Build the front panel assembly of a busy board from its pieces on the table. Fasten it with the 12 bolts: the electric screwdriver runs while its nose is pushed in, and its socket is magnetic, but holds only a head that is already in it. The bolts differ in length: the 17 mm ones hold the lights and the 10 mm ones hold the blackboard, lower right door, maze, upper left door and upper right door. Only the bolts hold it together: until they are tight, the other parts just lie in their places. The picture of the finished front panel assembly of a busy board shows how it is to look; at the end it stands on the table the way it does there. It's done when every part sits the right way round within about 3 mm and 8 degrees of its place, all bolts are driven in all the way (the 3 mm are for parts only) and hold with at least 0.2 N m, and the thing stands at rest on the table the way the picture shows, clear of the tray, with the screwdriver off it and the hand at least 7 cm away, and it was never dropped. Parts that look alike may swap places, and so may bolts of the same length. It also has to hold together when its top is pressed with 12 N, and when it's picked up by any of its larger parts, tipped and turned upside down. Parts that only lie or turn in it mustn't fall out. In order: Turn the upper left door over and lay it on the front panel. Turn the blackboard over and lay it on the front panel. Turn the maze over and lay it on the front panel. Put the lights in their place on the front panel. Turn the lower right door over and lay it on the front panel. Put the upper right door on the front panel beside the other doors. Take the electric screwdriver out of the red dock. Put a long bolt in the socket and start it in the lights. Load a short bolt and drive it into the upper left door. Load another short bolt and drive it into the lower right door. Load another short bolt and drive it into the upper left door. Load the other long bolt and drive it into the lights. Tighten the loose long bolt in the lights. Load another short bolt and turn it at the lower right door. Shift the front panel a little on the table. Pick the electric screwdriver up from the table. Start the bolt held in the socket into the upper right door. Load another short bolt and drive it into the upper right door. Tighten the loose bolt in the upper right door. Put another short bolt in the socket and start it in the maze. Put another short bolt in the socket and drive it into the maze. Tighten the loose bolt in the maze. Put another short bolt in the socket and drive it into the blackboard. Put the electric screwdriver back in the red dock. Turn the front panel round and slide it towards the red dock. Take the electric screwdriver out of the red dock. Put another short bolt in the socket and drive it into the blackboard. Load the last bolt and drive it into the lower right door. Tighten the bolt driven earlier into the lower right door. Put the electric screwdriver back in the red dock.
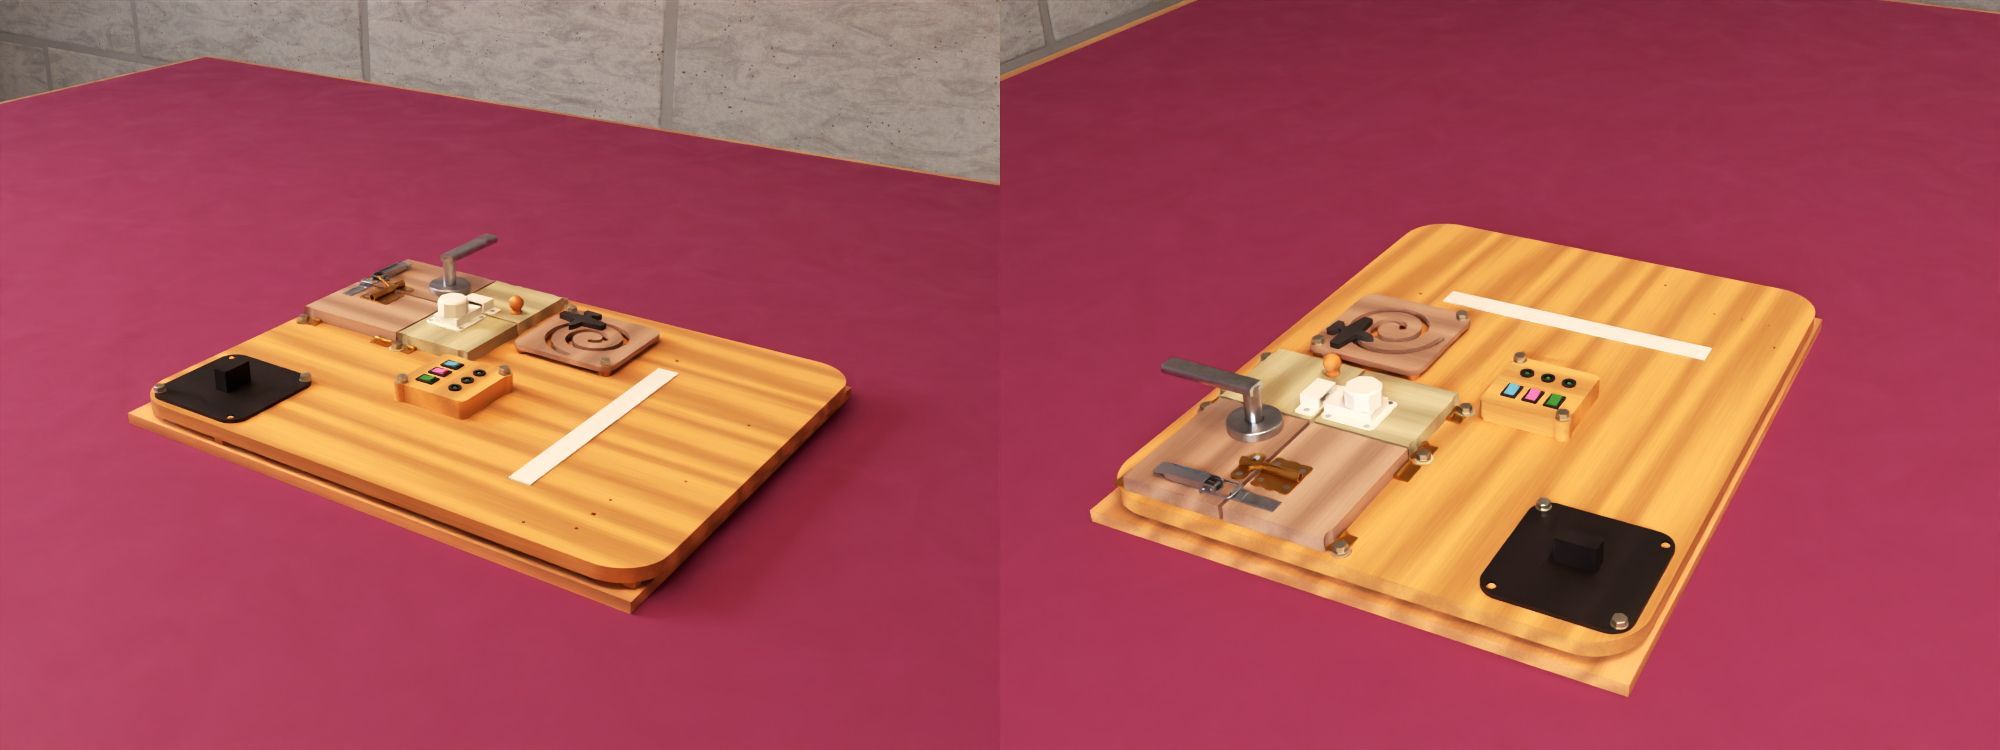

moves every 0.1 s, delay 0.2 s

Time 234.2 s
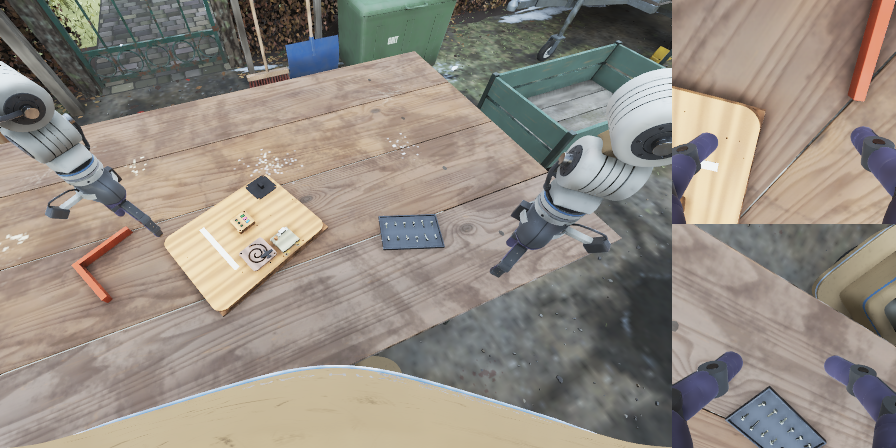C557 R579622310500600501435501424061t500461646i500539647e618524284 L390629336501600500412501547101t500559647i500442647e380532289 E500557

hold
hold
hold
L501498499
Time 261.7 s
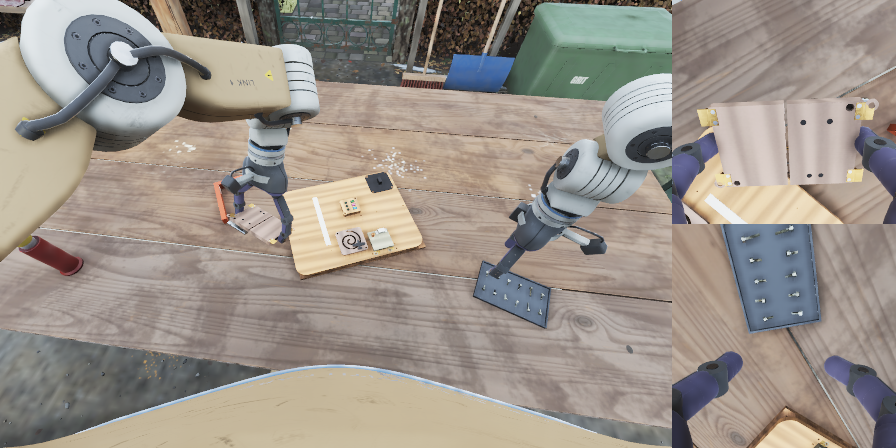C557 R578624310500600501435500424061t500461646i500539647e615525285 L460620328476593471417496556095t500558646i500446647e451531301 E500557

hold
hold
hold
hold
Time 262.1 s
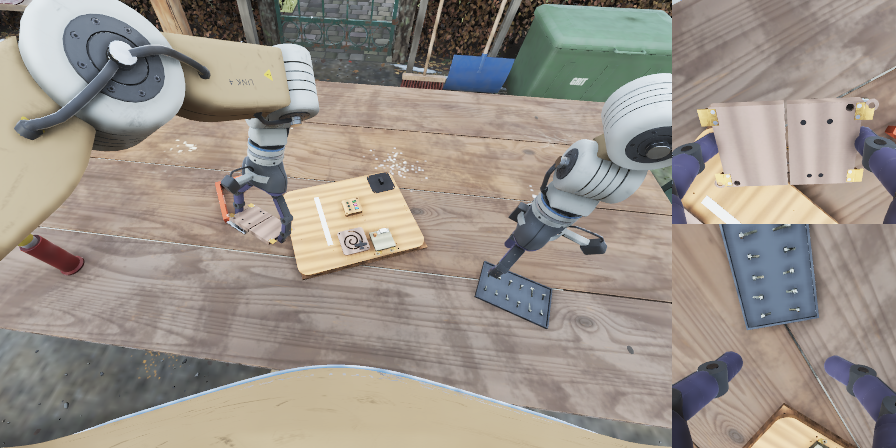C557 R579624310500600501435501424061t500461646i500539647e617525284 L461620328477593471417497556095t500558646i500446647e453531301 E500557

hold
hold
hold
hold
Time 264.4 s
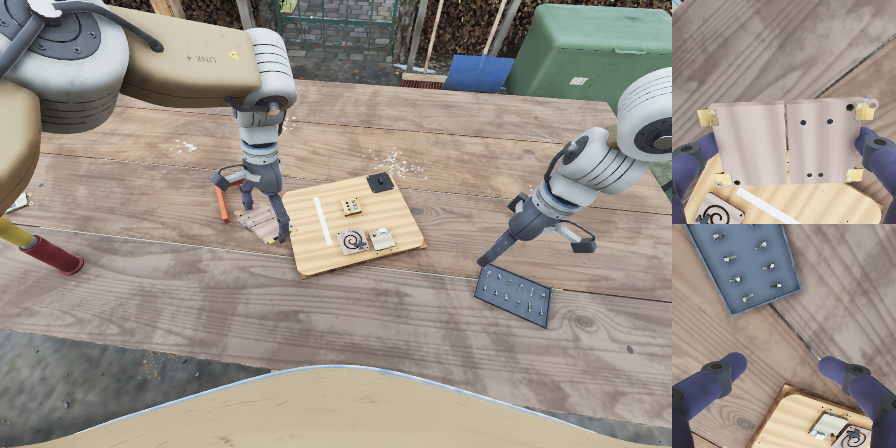C557 R574623312487599498424489436053t500464646i500534646e619527282 L462620328488596473429511570095t500558646i500446647e443527304 E500557

R475492513488526523500t500495502i500509503 L510497502505530471500
R474493513487525523500t500491503i500515504 L509498502508530472500
R475493513485523522500t500499501i500504501 L509498502511529472500
R474493513482523522500 L510498502513528472500
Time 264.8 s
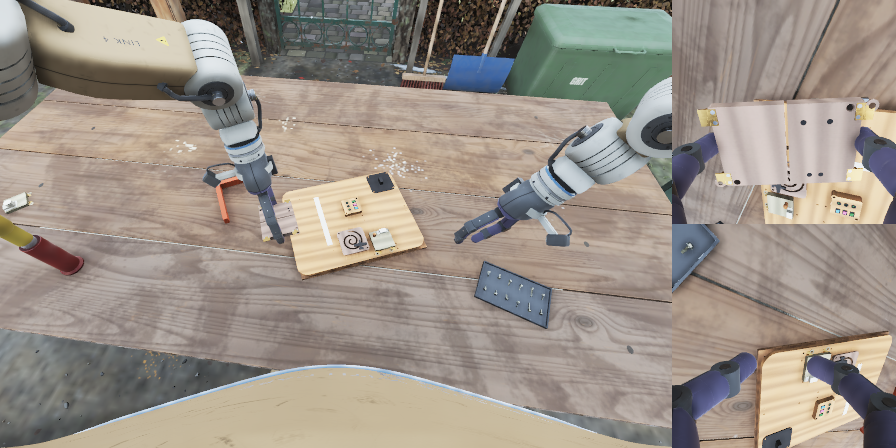C557 R562619319452588496415452476040t500470646i500527646e623533279 L469619330520595476480528594095t500558646i500446647e426525305 E500557

R474493513481522522500t500502500i500499500 L510499502515528472500
R475493512480519522500t500504499i500496499 L510499502517526473500
R474493511479517522500t500508498i500490498 L510499502520525474500
R473494512477516523500t500513496i500482495 L509500503523524474500
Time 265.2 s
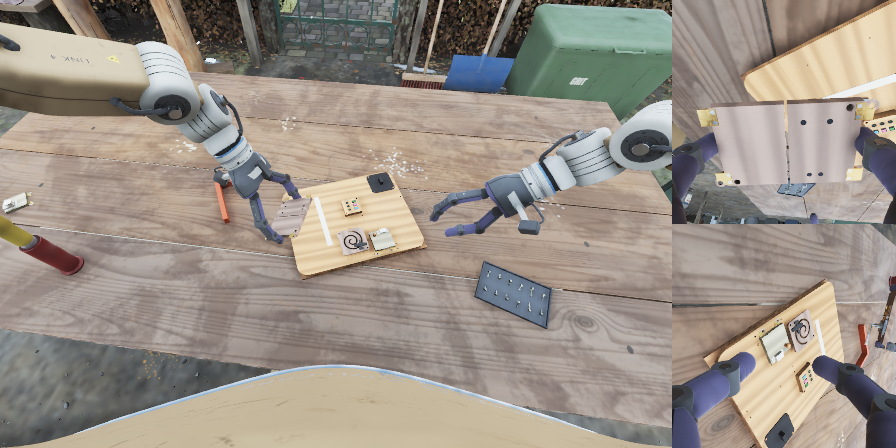C557 R551617325425567495434427518042t500471646i500529647e623542279 L474619331548586479529507595095t500558646i500446647e412528304 E500557

R474494512476515523500t500517495i500475492 L509500503524522474500
R474495512475513522500t500511497i500484495 L509500502525520475500
R473495512473511522500t500493503i500510504 L510500502528519475500e487532493
R473495511475508521500 L510500502530517476500
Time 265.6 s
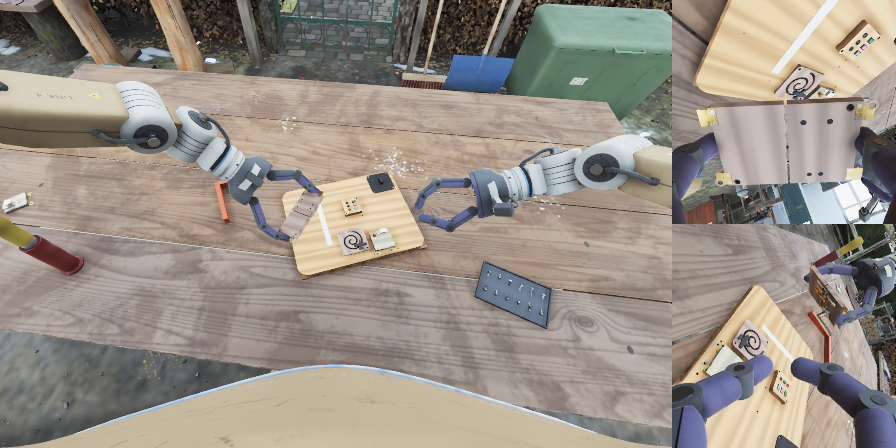C557 R539614331407537496468424557005t500487642i500509641e618555281 L480619333571569485554461575095t500558646i500446647e403535302 E500557

R472495509478506519500t500492504i500513506 L511501503531515476500
R470496507483505515500t500497501i500506502 L512501502532513477500
R470497504489503510500 L512501501534511477500
R472497501495502505500 L511500501534508478500
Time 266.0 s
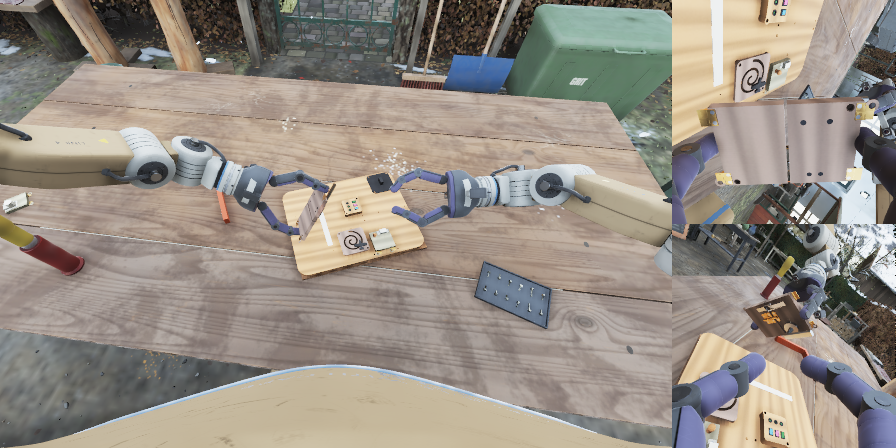C557 R528612336400507498495444583026t500478646i500521647e607569283 L485619334588545490546418534095t500558646i500446647e399548299 E500557

R474497499 L512500502535505479500
R479498498 L512500501534503480500
R486499498500500500500 L511500501531502482500
R492498499 L509500500525500485500
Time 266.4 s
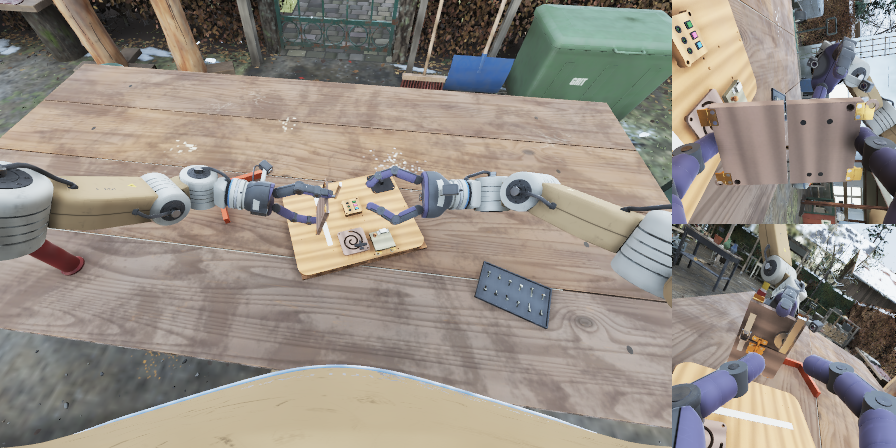C557 R517611338400501500500450587028t500477646i500522647e599575284 L490619335597522495522403488095t500558646i500446647e402564295 E500557

R497498499 L507500500517499490500
L504499499509499494500
hold
hold
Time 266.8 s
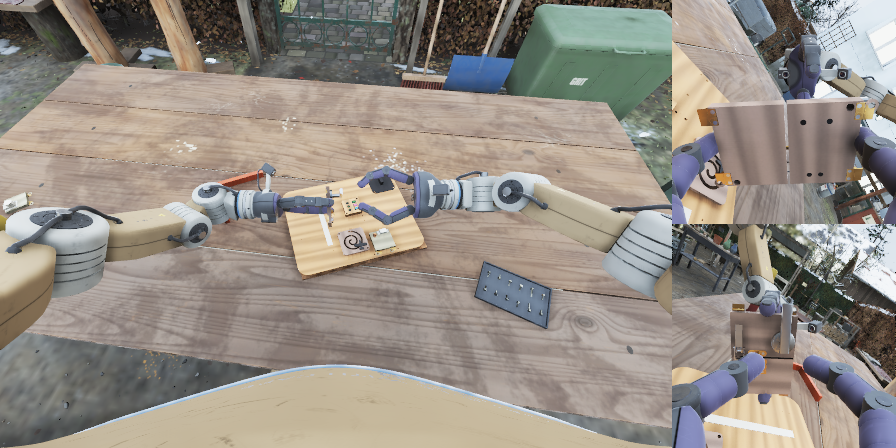C557 R513611338400500500500450587028t500477646i500522647e597576285 L494619336600501497500413451095t500558646i500446647e412579290 E500557

L500498498500500500500
hold
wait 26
R497498499500499499500
R493498499
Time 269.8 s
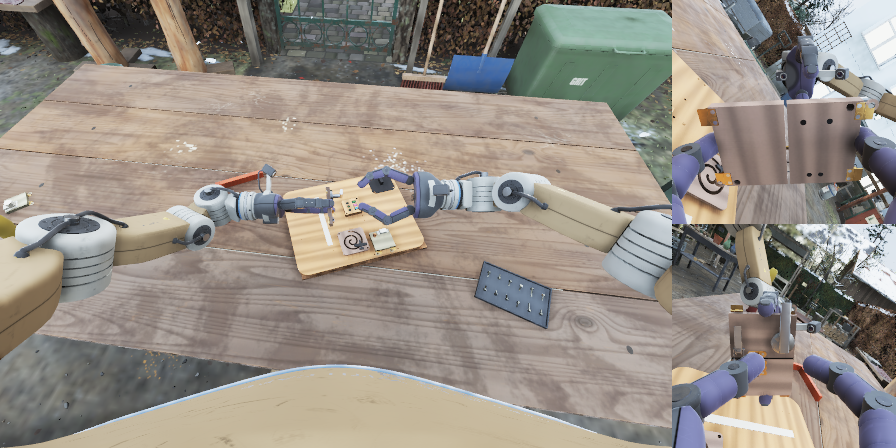C557 R513611338400501500500450587028t500477646i500522647e597576285 L494619336600500498499413450095t500558646i500446647e413580289 E500557

R489497499500498498500
R486497500501497497500
R485498500501497497500
R485498499500498498500
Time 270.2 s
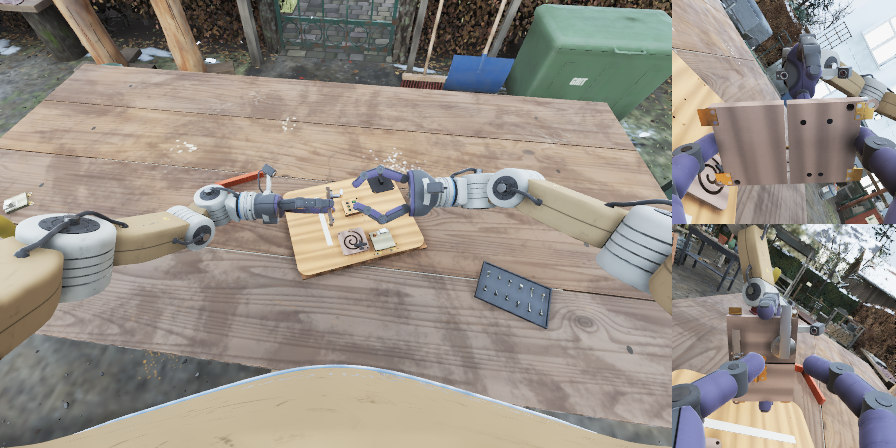C557 R510611338400503498497450587028t500477646i500522647e596576286 L494619336600500498499413450095t500558646i500446647e413580289 E500557

R487498499500499499500
R489499498
R491499498
R494499498
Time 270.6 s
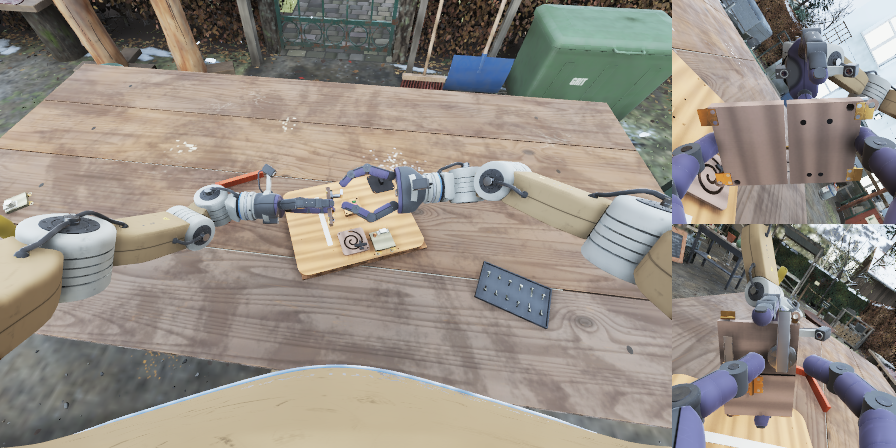C557 R504611338400505495493450586028t500477646i500522647e591574289 L494619336600500498499413450095t500558646i500446647e413580289 E500557

R497499498
hold
hold
Rt500501500i500498500
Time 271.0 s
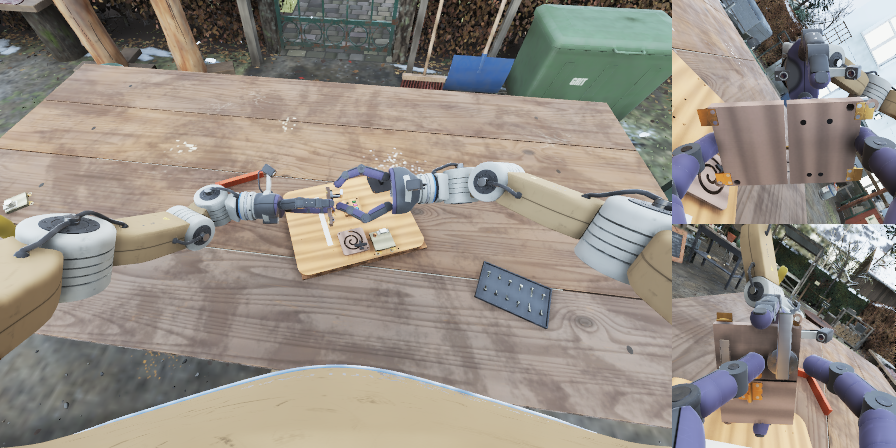C557 R502611338400505495493450586028t500477646i500522647e589575290 L494619336600500498499413450095t500558646i500446647e413580289 E500557

Rt500504500i500495500
Ri500495500
Rt500504500i500495500
Rt500504500i500495500
Rt500504500i500495500
Rt500504500i500494500
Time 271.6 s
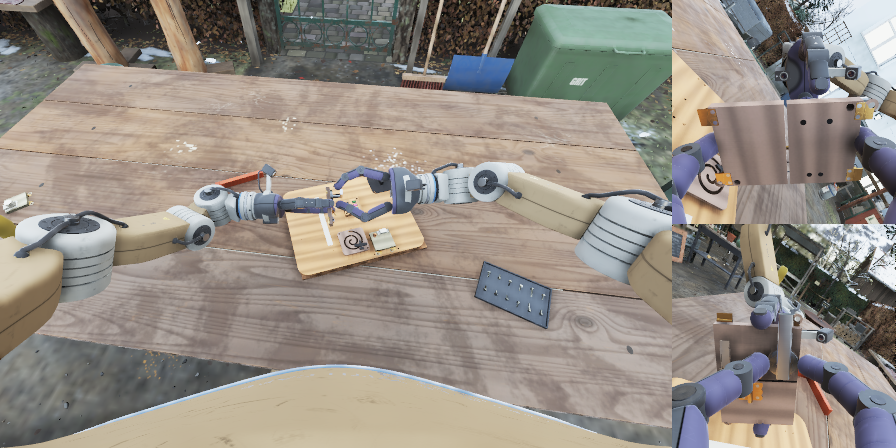C557 R502611338400505495493450586020t500481646i500517647e589575290 L494619336600500498499413450095t500558646i500446647e413580289 E500557

Rt500504500i500494500
Rt500504500i500494500
Rt500504500i500494499
Rt500501500i500498499
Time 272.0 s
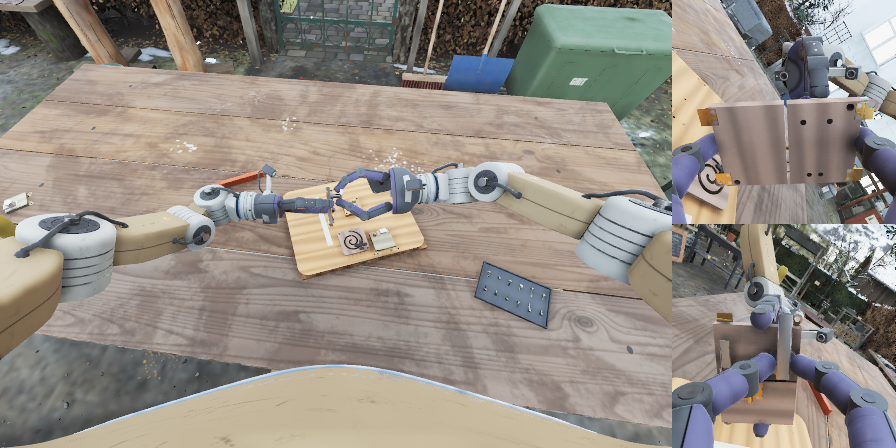C557 R502611338400505495493450586008t500486646i500511647e589575290 L494619336600500498499413450095t500558646i500446647e413580289 E500557

Rt500503498i500494497
Rt500507497i500489495
Rt500508497i500488495
Rt500508497
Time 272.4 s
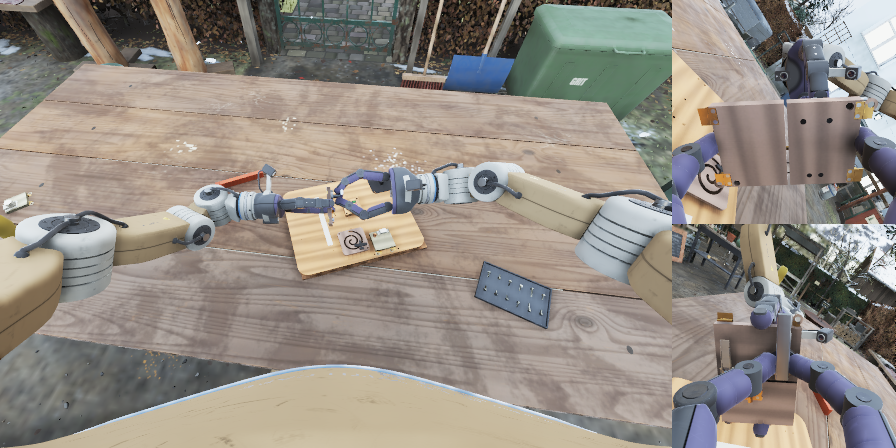C557 R502611338400505495493450586004t500488646i500509647e589575290 L494619336600500498499413450095t500558646i500446647e413580289 E500557

Rt500508497
hold
hold
hold
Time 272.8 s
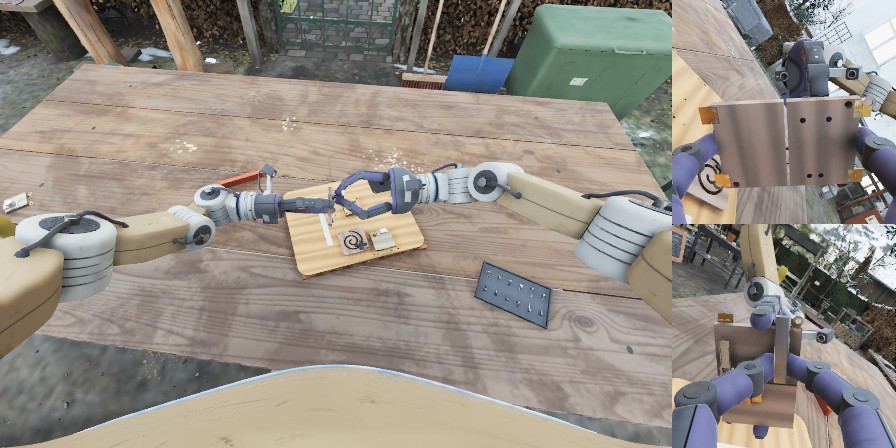C557 R502611338400505495493450586000t500489646i500506646e589575289 L494619336600500498499413450095t500558646i500446647e414580289 E500557

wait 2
Rt500511494i500486493
Rt500518491i500477487
Rt500520489i500474484
hold
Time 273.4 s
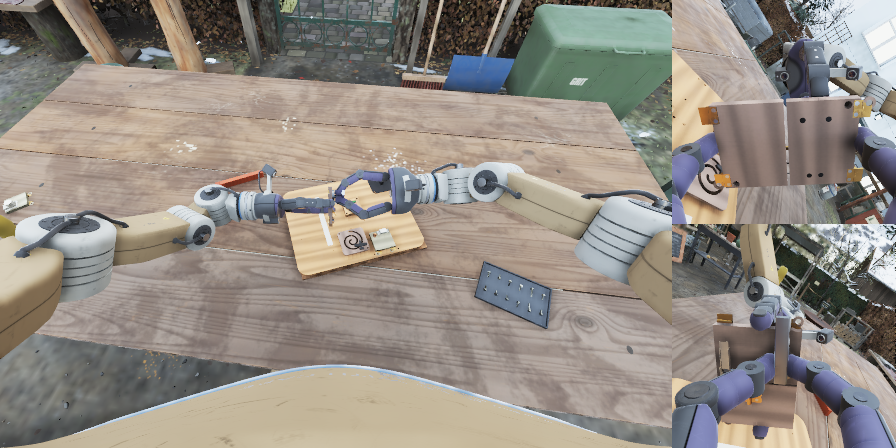C557 R501611338400505495493450586000t500490645i500505645e589575289 L494619336600500498499413450095t500558646i500446647e414580289 E500557

Ri500474484
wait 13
Ri500474485
hold
hold
Lt500492501i500513501
L499498498t500498500i500504500
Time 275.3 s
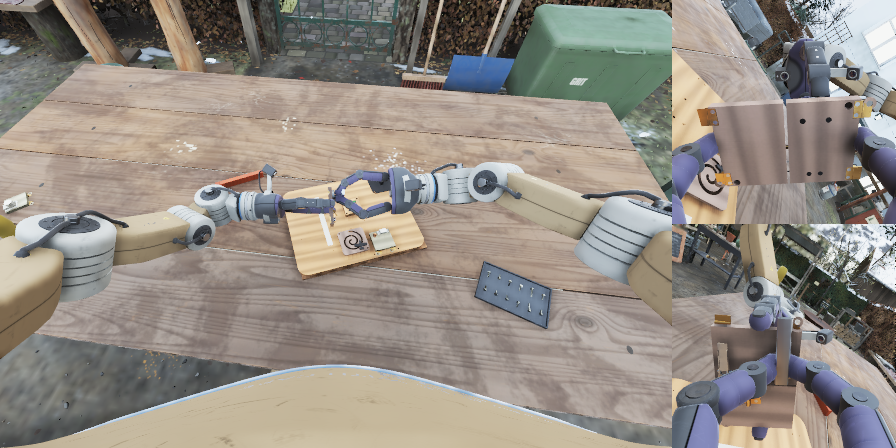C557 R501611338400505495494450586000t500492645i500505645e589575289 L494619336600500498499413451095t500558646i500446647e414580289 E500557

Lt500501500i500499500
Lt500504500i500497500
Lt500504500i500496500
L500498498
hold
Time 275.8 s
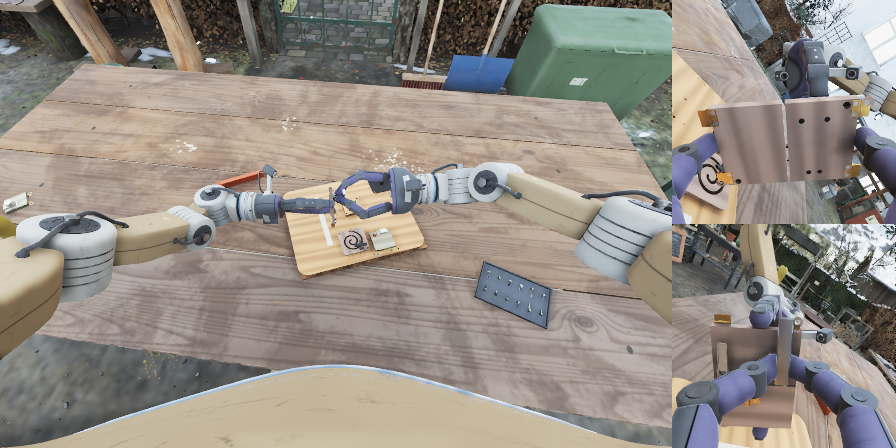C557 R502611338400505495493450586000t500492644i500505645e589575289 L494619336600500498499413450100t500560646i500444647e414580289 E500557

Lt500499500
Lt500502500i500495500
hold
L500498498
hold
Lt500502500i500498500
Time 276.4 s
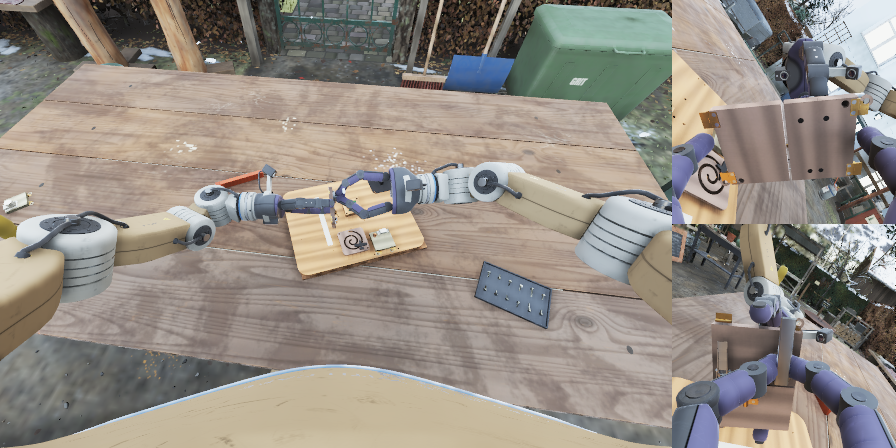C557 R502611338400505495493450586000t500492644i500504645e589575290 L494619336600500498499413450111t500564646i500437647e414581289 E500557

L497498498
L493498498t500501500i500498500
L486498498
R502498498 L479498498
R506498499 L473498498499500501500
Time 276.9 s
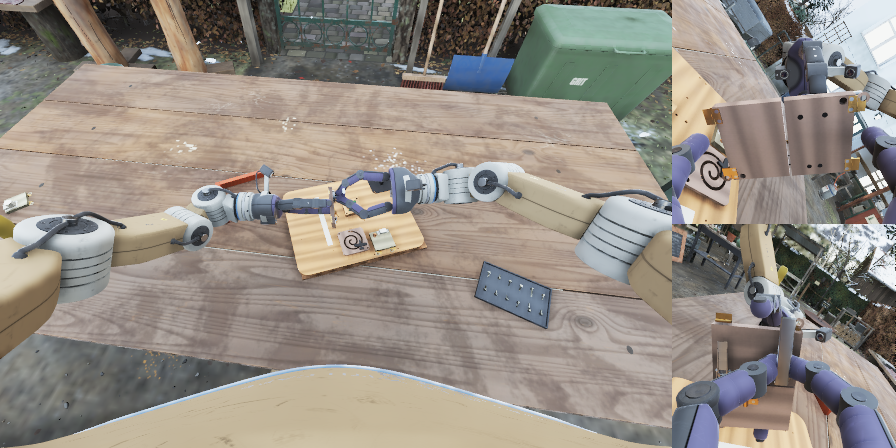C557 R502611338400505495493450586000t500492644i500504645e589575289 L492619336600500498499413450115t500566646i500435647e413581289 E500557

R510498499 L472498498497500502500
R513497499500500498500 L475497497494499503500
R514497499500500496500 L480497495491499505500
R513497499501500493500 L483498494487498507500
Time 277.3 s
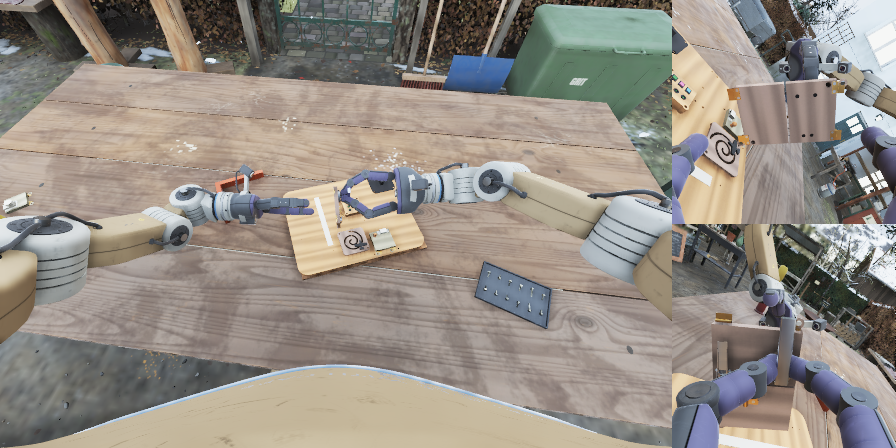C557 R505611338400505495493450586000t500492644i500504645e591574289 L481620336600502498501412453116t500566646i500434647e406579288 E500557

R510497499501499490500 L486498494485498509500
R508497499501500488500i500475485e513482505 L488498493485498509500
R508497499501500488500 L488498493485497509500
R508497499500500488500 L488498493485496509500
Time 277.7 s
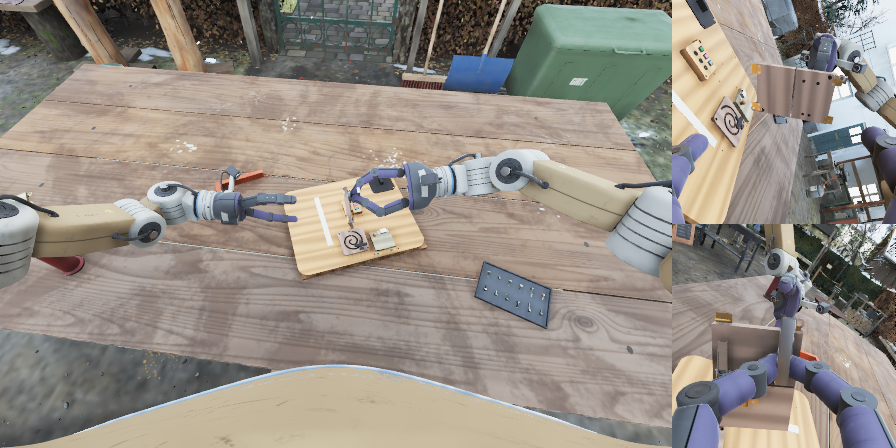C557 R510611338402518495487450586000t500492644i500504645e597570289 L474620335599513500512405472116t500566646i500434647e395570289 E500557

R507497499500500487500 L488498494484496509500
R507497499501500487500 L488498494484496509500
R507497499501500488500 L488498493485495508500e487483497
R508497499501500488500 L488498493486494509500
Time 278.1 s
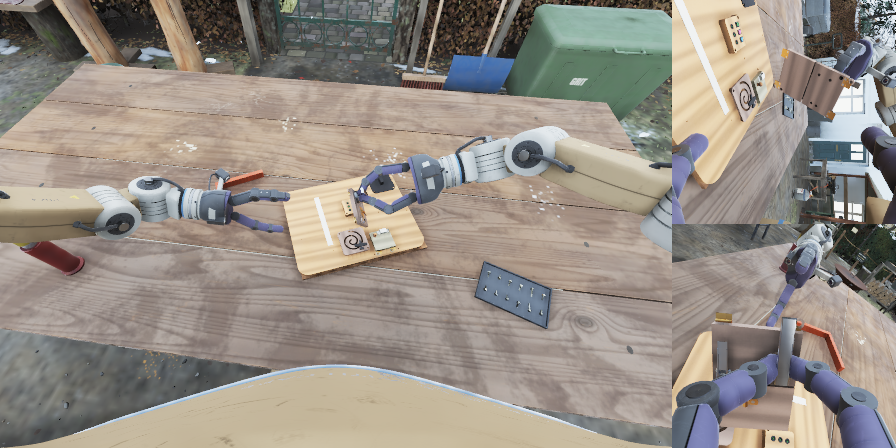C557 R513611338407536495478453586000t500492644i500504645e602563290 L469620332597526502526404496116t500566646i500434647e388560289 E500557

R507498499500499487500 L489499493486495509500e488486495
R507497499500500487500 L489499494485494509500
R506497499501500487500 L488498494485493509500
R507497499501500487500 L489498494486493509500
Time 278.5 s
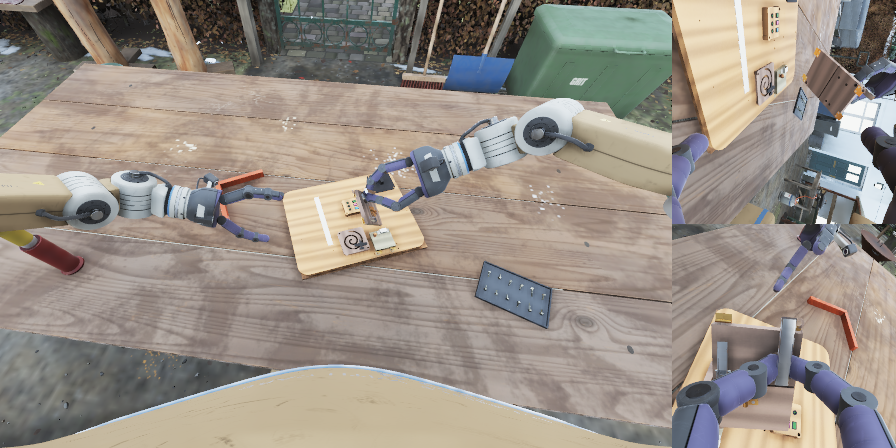C557 R517610339415553495469458585000t500492644i500504645e604556292 L464620330592539503538409519116t500566646i500434647e381551287 E500557

R507497499501500488500 L489499494486493508500e493491495
R507498499501500488500 L488499494486492508500
R506498499500499487500t500518490 L488498493487491509500
R506497499500499487500 L488498493487491509500
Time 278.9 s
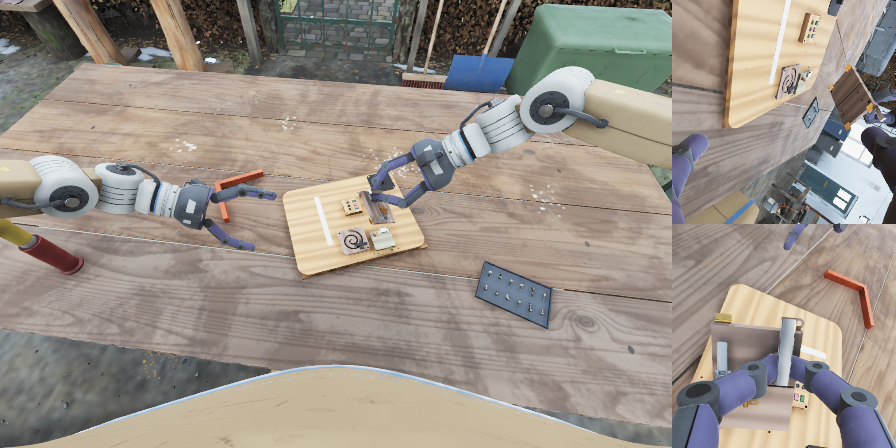C557 R520610339426567497462463585000t500492644i500504645e603549294 L458620328586551504544421542116t500566646i500434647e377546285 E500557

R507498499501500487500 L489499494487491509500
R507498499501500487500 L489499494487490509500
R507498499500500487500e485482508 L490498494488489508500
R507498499501500487500 L489499494488489508500e499491499
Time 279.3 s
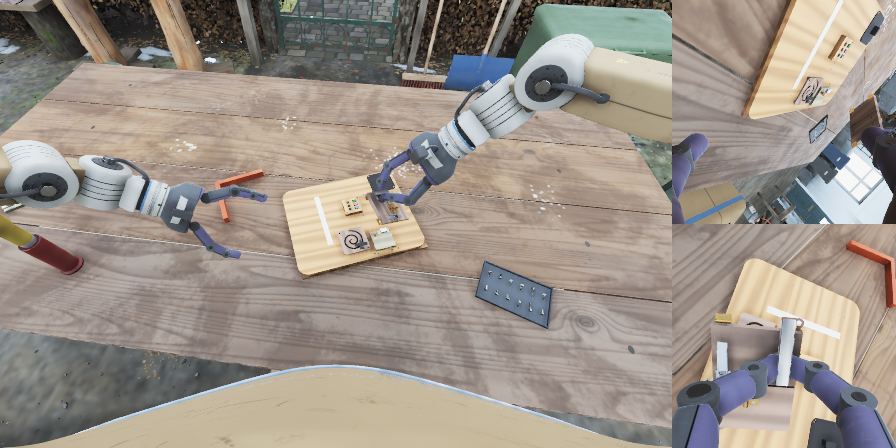C557 R523610339440580497455470584000t500492644i500504645e600543297 L453620326578562504546438563116t500566646i500434647e374541282 E500557

R507497499501500487500 L488499494488489509500
R506496500501500488500 L490498494489489509500
R507501498500500488500 L490500493489489508500
R507498499501500487500 L489498494490488509500
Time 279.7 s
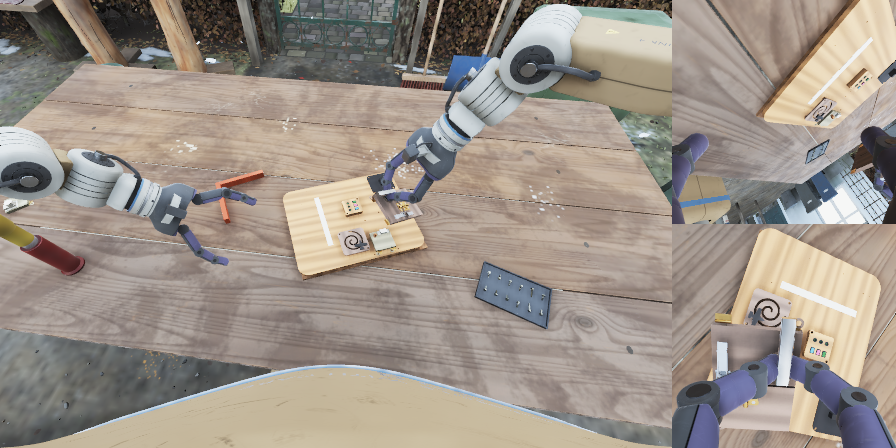C557 R527611339456590497450479584000t500492644i500504645e594535300 L448621324569572505541456580116t500566646i500434647e373538281 E500557

R507499499501500487500 L489499494490487509500
R507498499501500487500 L489499494490487509500
R507498499501500487500 L489499494491487508500
R506498499501500487500 L490499493491487508500
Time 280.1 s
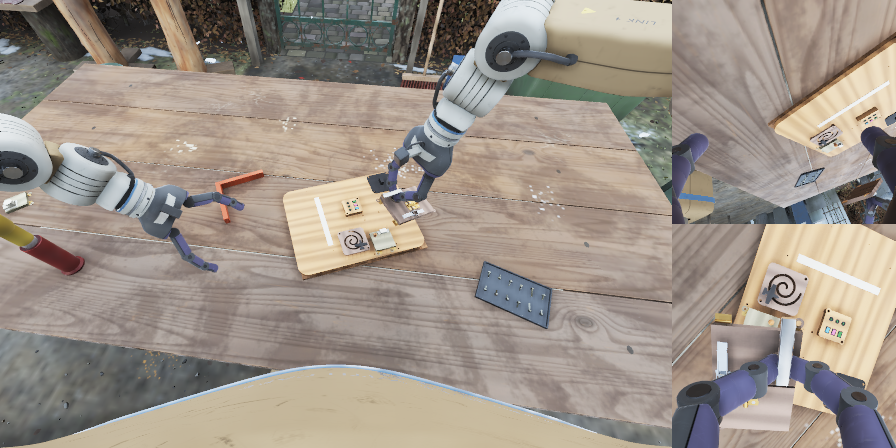C557 R530611339474596498447487584000t500492644i500504645e587531302 L442622321558581505529473592116t500566646i500434647e372534280 E500557

R507499499501500487500 L490499494491486509500
R506499499501498489500 L490499494492486509500
R506501498501496490500 L490499494493486509500
R505503497501492493500 L490499494493486509500
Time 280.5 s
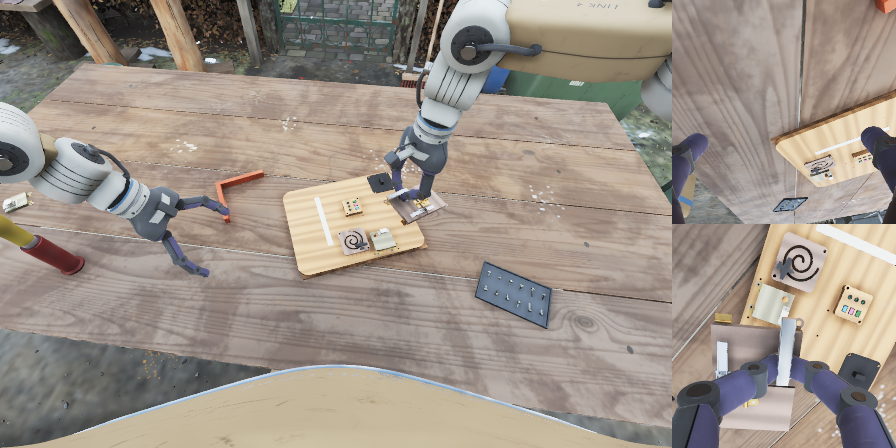C557 R533611339490599499446495584000t500493644i500504645e577527304 L438622320548587505514487598116t500566646i500434647e372532280 E500557

R504504497500488496500 L490499494493486509500
R503506496500484498500 L490499494494486509500
R502507496501482499500 L490499493494485509500
R502507496501482499500 L490499494495485508500
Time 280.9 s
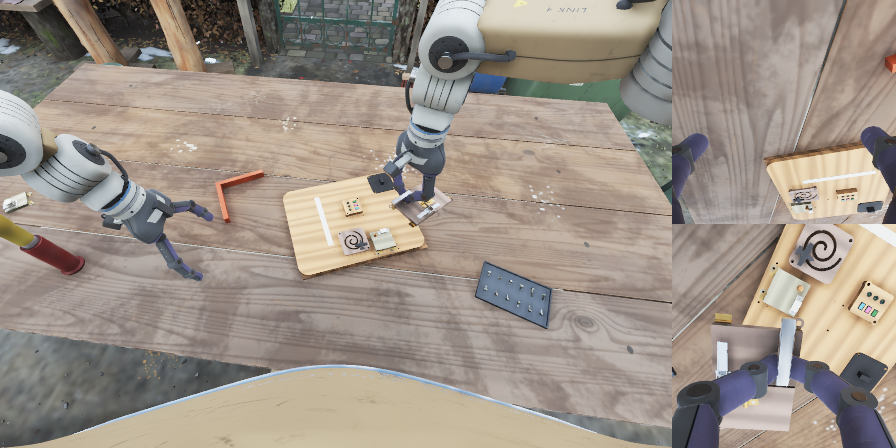C557 R535613339501600499434502575000t500493644i500504645e572526304 L432623317534594504490499600116t500566646i500434647e373530281 E500557

R502507496500482499500 L489499494495485509500e508493508
R501507496500481500500 L489499494495485509500
R502507496500481500500 L490499494496485509500
R502507496500482500500 L490500493497484509500
